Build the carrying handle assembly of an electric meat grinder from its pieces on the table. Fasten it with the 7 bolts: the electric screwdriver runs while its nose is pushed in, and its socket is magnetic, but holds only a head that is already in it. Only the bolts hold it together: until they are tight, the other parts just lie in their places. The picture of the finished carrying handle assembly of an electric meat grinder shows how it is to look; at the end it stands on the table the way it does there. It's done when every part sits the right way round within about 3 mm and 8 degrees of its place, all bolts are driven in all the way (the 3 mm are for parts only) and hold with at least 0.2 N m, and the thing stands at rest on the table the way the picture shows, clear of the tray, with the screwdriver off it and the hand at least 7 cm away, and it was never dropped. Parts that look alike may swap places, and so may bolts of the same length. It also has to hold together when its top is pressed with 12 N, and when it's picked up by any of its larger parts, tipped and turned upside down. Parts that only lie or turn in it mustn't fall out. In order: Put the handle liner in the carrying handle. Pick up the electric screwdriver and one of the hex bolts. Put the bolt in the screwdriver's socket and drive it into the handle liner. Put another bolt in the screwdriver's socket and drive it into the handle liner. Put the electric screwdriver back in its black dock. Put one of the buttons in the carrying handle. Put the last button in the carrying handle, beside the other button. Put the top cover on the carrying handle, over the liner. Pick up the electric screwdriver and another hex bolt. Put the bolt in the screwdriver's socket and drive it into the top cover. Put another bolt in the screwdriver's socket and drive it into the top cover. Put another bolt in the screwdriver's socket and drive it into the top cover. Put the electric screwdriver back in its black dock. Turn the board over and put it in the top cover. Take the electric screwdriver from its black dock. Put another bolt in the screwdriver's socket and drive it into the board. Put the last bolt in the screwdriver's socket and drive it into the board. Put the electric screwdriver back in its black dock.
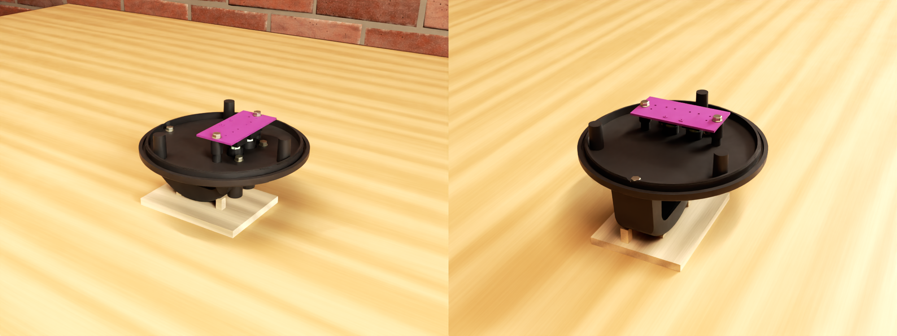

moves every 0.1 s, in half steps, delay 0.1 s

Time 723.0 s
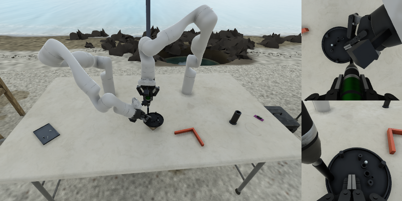C539 R503665412567564537551497414000e393562411 L500637425498600507401498511030e567531450

R496506502 L500448500
R496504502500500502503 L502460500
L500470498
L500480500
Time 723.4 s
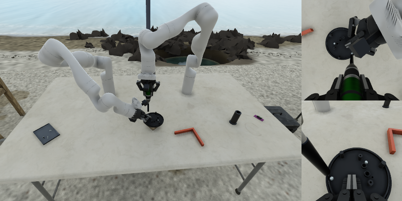C539 R503665413567565537551497414008e393562411 L500627425498600506401498511030e568528453

R498506498500500500497
R496502498
R490490495
R484474493502502502509
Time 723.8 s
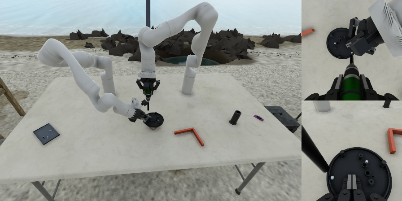C539 R502665412567565538551498414001e393562411 L500626425498600506401498511030e568528454

R479462491506506504500
R469462488511514511510
R455470487517522517500
R445478489523530521500
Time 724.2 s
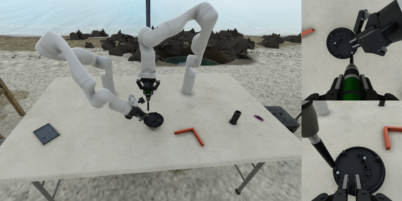C539 R495657409565567536542508409010e391552418 L500626425498600507401498511030e568528454

R437490488530538526500
R433498486532544528500
R431504488534546530500
R429506490534548530500
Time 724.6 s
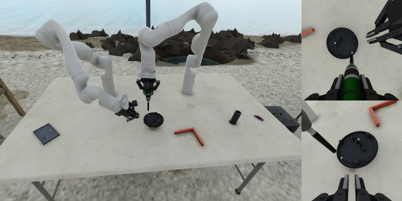C539 R479657407562572532507535407010e392543425 L500626425498600507401498511030e568528454

R429506486532550530500
R429506486532550530500
R431506488532550530500
R431506488530552530500
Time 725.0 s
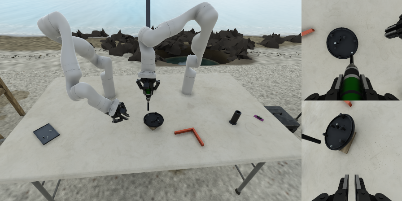C539 R462659404556578528464553424010e395536431 L500626425498600507401498511030e568528454

R431504486528552530500
R429504486526554530500
R429504488526554528500
R429506490524554528500
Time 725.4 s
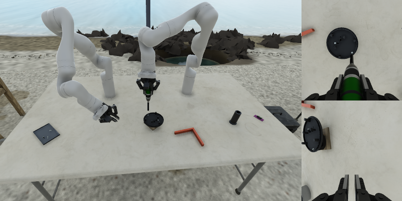C539 R445660402549584523427554458010e399532435 L500626425498600507401498511030e568528454

R429506488524556528500
R431504488522556525500
R429504488520556525500
R431506488520558525500
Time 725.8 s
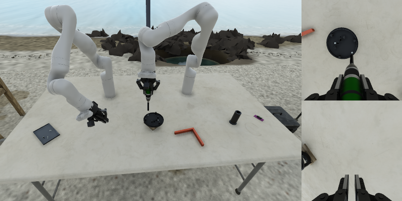C539 R429661401542589518409542503010e402530437 L500626425498600507401498511030e568528454

R431504486520560525500
R431504486519560523500
R431506486517560523500
R429506488517560523500
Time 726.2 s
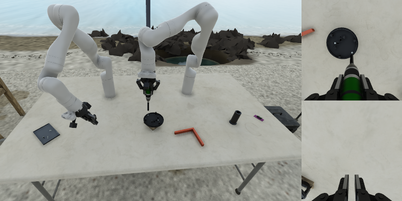C539 R414661400533593514416523549010e405529437 L500626425498600507401498511030e568528454

R431506490515560521500
R429504490515560521500
R429504488513562521500
R431504486511562521500
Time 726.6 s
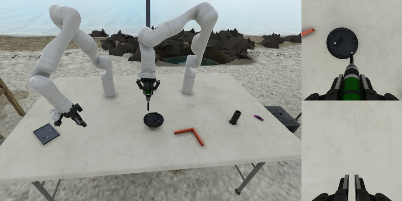C539 R399661398524596511445504583010e407530435 L500626425498600507401498511030e568528454

R431506488511562519500
R429506488509564519500
R427504487507564518500
R431504486507564516500
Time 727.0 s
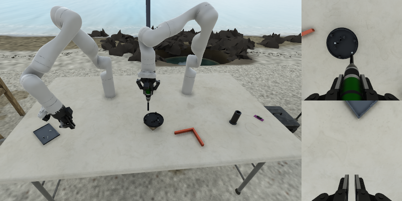C539 R386662396516598508490493599010e408532432 L500626425498600507401498511030e568528454

R429506486505564516500
R429506488503564516500
R429504488503564514500
R429504488501566514500
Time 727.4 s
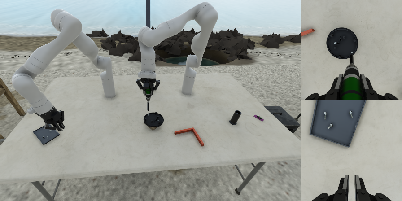C539 R374663393509599506533492594010e409535429 L500626425498600507401498511030e568528454

R429506488499566514500
R433508486497562512500
R440514490499556510500
R448522493500546508500
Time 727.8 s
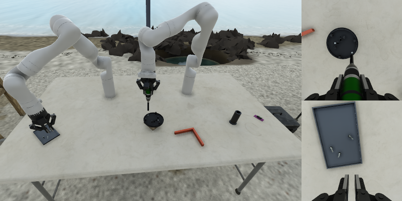C539 R360665390502600503574496568010e408540424 L500626425498600506401498511030e568528454

R460530494498534506500
R474536496498522506500
R488536497498510504500
R498532498
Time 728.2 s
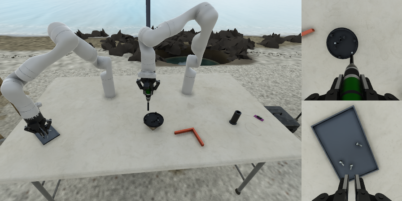C539 R353672388498600502587501549010e406547418 L500626425498600507401498511030e568528454

R498522502
R500512500500500500500
hold
hold
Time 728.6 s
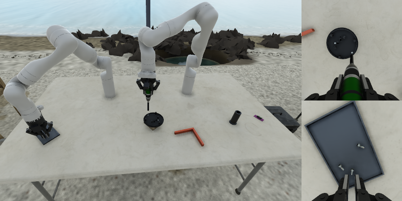C539 R353676388498600502587501549010e405549417 L500626425498600507401498511030e568528454

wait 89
R502502500
R502506500500498500500
R502510500500496500500
R500514500500496500500
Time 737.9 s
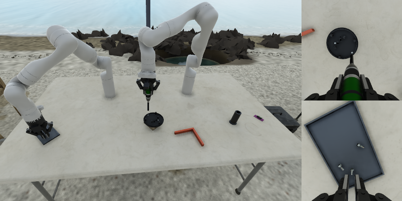C539 R353676388498600502587501549010e405549416 L500626425498600507401498511030e568528454

R500514500500496500500
R500514500
R500510500
R500506502
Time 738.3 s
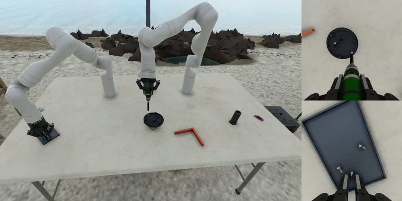C539 R353679388498600502586501551010e404551416 L500626425498600507401498511030e568528454

R500504500
R500504500500500500495
R500504500500500500495
R500504500500500500495
hold
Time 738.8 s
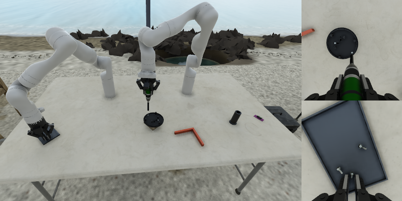C539 R353679388498600502586501551010e404550416 L500626425498600507401498511030e568528454

hold
hold
hold
hold
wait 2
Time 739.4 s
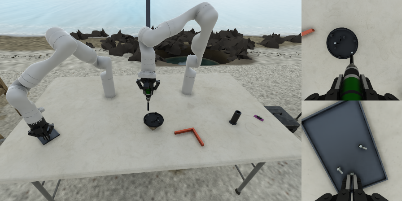C539 R353679388498600502586501551002e404551416 L500626425498600507401498511030e568528454

hold
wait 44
Re483490511
hold
hold
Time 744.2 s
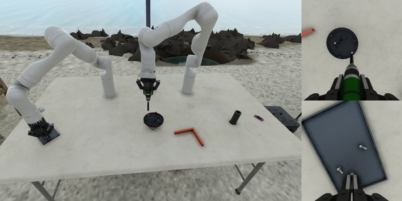C539 R353679388498600502586501551002e402549417 L500626425498600507401498511030e568528454

hold
hold
hold
hold
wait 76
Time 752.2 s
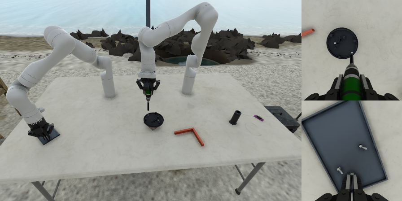C539 R353679388498600502586501551002e402549417 L500626425498600507401498511030e568528454

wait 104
R500502500
R502498500
R502488500
R502476500
R504464498500492498500
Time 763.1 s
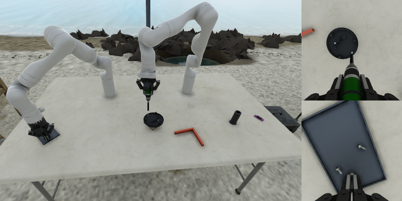C539 R354678388498600502586501551002e403548418 L500626425498600507401498511030e568528454

R514462501500482494500
R526464504501470490500
R536470506503460488500
R548480507503450484500
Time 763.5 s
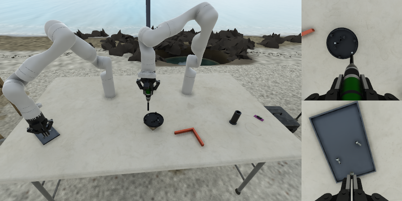C539 R356671389502600502579498562002e402544421 L500626425498600507401498511030e568528454

R554488505499442480500
R556492505497438478500
R556494505497438478500
R556492505493438478500
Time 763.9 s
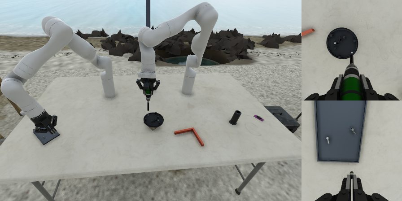C539 R366667391513599505545489588002e398541425 L500626425498600507401498511030e568528454

R556494507491440477500
R556492505490442475500
R556494505490442475500
R554496507488442475500
